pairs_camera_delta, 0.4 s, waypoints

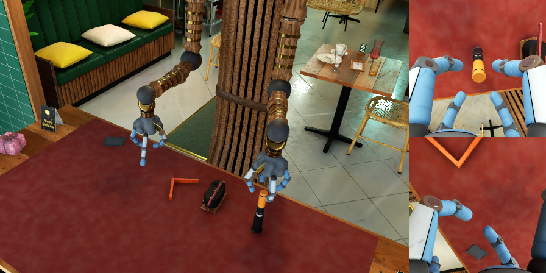R -264 49 1762, -4 81 59, -100 -8 3, 36, tips 0 -28 163, 146 0 157, 0 28 163, -145 0 158. L 241 204 1471, -6 80 60, -99 1 -11, 84, tips 0 52 179, 51 0 178, 0 -52 179, -52 0 179. Base. Camera 1267, 4 -81 -58

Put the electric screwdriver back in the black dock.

R: position x=+0 y=+0 z=+0 grip=-1 thumb thumb_x=+0 thumb_y=+0 thumb_z=+0 index index_x=+0 index_y=+0 index_z=+0 middle middle_x=+0 middle_y=+0 middle_z=+0 ring ring_x=+0 ring_y=+0 ring_z=+1 | L: position x=+1 y=-7 z=-5 rotation rx=+0.4 ry=+0.1 rz=-0.1 grip=+1 thumb thumb_x=+0 thumb_y=+1 thumb_z=+0 index index_x=+0 index_y=+0 index_z=+0 middle middle_x=+0 middle_y=+0 middle_z=+0 ring ring_x=+0 ring_y=+0 ring_z=+0 | base forward=+0 left=+0 turn_left=+0.0
